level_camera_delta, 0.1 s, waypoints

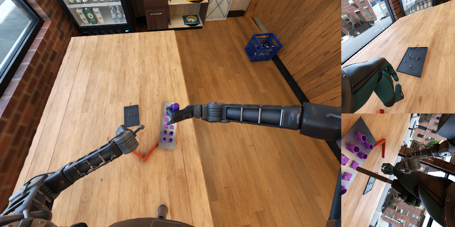R -16 510 264, -68 29 68, -71 -1 -71, 0, tips 65 96 79, 21 31 74, 5 27 65, -11 32 67. L -230 672 180, 13 99 11, 83 -5 -55, 3, tips 18 -34 106, 18 -60 108, 7 -43 74, -10 -41 66. Base. Head 7 66. Camera 702, 0 91 41, 100 0 0

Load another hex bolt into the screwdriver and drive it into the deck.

R500499499500500500500t499500500i501501496m500503495r500502495 L499509479497484506499i500500500m500500500r500500500 B500500500 E497500
